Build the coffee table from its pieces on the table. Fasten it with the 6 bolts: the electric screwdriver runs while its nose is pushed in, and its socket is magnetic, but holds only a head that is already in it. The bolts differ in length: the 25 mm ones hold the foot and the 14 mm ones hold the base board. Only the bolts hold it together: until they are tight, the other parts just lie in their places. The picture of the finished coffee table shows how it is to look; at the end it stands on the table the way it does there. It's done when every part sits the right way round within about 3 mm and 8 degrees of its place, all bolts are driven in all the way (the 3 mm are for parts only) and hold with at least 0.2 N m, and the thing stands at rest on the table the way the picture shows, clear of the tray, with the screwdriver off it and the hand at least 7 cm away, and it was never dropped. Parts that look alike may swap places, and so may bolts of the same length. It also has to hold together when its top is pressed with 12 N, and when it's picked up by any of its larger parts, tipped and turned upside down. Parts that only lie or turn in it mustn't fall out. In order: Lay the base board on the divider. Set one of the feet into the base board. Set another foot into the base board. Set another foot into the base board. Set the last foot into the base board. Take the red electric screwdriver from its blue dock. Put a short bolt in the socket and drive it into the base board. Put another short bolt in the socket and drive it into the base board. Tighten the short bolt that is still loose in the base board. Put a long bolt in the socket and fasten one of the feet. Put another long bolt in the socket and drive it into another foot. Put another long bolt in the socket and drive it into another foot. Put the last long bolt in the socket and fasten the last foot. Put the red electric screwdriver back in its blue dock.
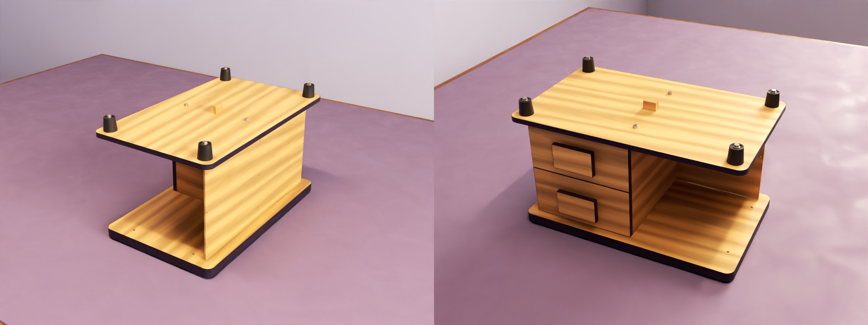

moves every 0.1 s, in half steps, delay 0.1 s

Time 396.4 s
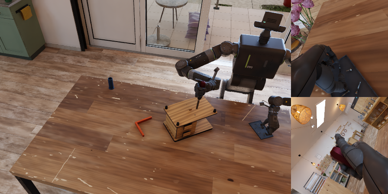C543 R582725498494471405401488510000t565597578i521535582m506529570r489528566l473540573e568760603 L700823507473596497490501600013t517472607i517432608m506457575r490460566l479461560e791779537

L489506504500496500500i500505500
L488508502t499503499i500502499
L488508502500496500500t499500498i501508497m501500498r500500499l500500498
L492512502t500493496i502513494m501500497r500500497l500500497
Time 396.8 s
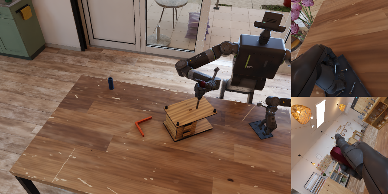C543 R582725498494471405401488510000t565597578i521535582m506529570r489528566l473540573e568760603 L697825508473596496488501599008t517471605i518439606m506457573r490460565l479461559e787781537

L492514502t502487495i503515493m500500497l501500497
L496516501t502488496m500500497r500500497l501500497
L500514500t500504503i498491505m500500502r500500502l500500502
Li498488506m500500504r500500502
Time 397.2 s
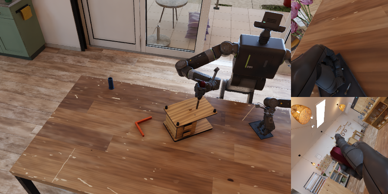C543 R582725498494471405401488510000t565597578i521535582m506529570r489528566l473540573e568760603 L696828508473596496488501599000t518462603i520447603m506457571r490460563l479461556e786783537

L502502502t499507504i498490505
Lr500500502e501496496
Ll500500501
hold
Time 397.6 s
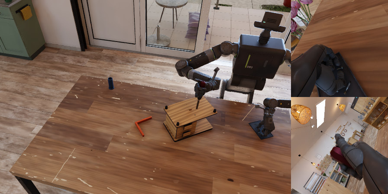C543 R582725498494471405401488510000t565597578i521535582m506529570r489528566l473540573e568760603 L696828508473596496488500599006t517468607i518438608m506457575r490460566l479461559e786783537

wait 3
L502498500
hold
L502502500
L502504500
L502506502
L502508502
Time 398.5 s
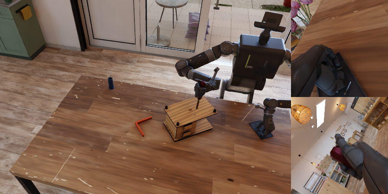C543 R582725499494471405401488510000t565597578i521535582m506529570r489528566l473540573e568760603 L696829508473596496488501599006t517468606i518438608m506457575r490460566l479461560e786783537

L502506502500498500500
Li499500500
Lt500501501
Lt500499501
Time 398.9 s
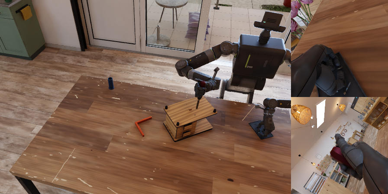C543 R582725499494471405401488510000t565597578i521535582m506529570r489528566l473540573e568760603 L696829508473596496487501599006t517468606i518438608m506457575r490460566l479461560e786783537

Lt501494498i501506498m500500498r500500499l500500499
Lt501488495i502511495m500500497r500500497l500500497
L502506500t502485493i503514493m500500497l501500497
Lt501490495i502509495m500500497r500500497
L502502502t500496499i500504499m500500497r500500497l501499497
